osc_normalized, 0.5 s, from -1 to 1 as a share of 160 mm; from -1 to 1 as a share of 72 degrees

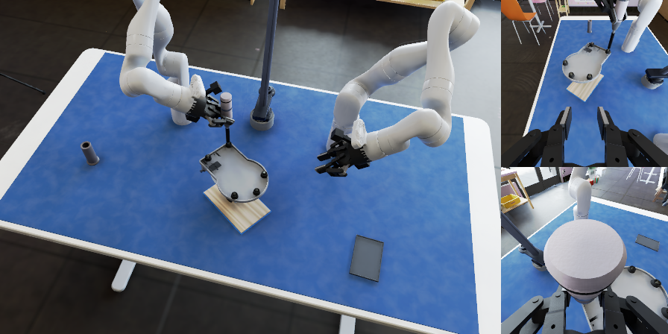R 307 -60 341, -38 67 -64, 87 50 0, 35. L 418 270 350, 0 -72 -70, -100 0 0, 39. Camera 1166 220 1309, -57 -13 -81, -24 97 2

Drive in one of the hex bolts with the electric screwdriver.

[0.000, 0.005, -0.027, 0.000, 0.000, 0.000, 1.00, 0.000, 0.000, 0.000, 0.000, 0.000, 0.000, 0.10]
